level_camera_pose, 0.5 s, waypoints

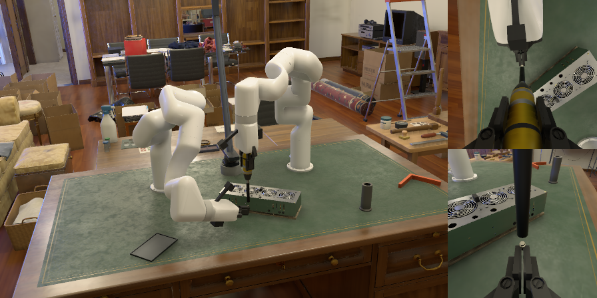R 31 783 1407, 83 30 48, 50 0 -87, 2. L 53 595 1420, -1 100 0, -42 0 91, 32. Camera 856, -2 36 93, 100 5 0
R508696602583530548550500413002 L513649605499600500458500591032

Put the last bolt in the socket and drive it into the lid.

R508696602583530548550500413000 L513652605499600500458500591000
